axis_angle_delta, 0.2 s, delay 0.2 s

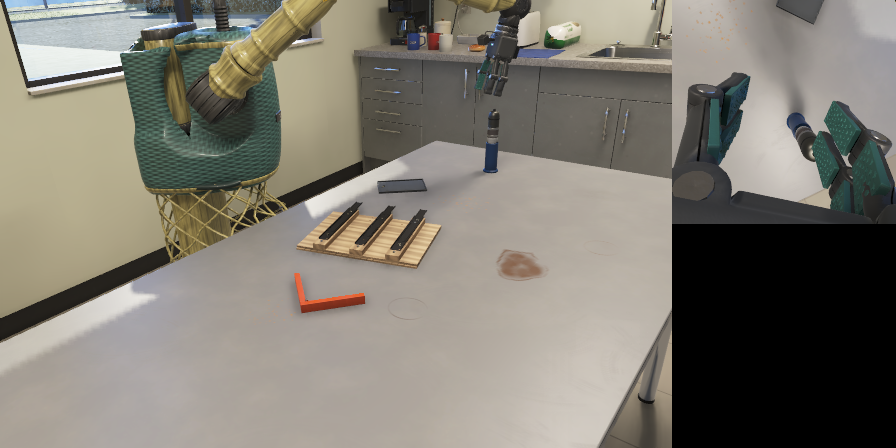R 871 -90 1047, -26 -8 -96, -25 97 -1, 68. Base. Camera 678 -1735 1374, -16 89 -42, 99 15 -6

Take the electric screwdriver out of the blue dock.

position: 2.3 6.3 -3.1; rotation: 0.11 -0.66 -0.74 17.5; gripper: 7.3
base: 0.0 0.0 0.0
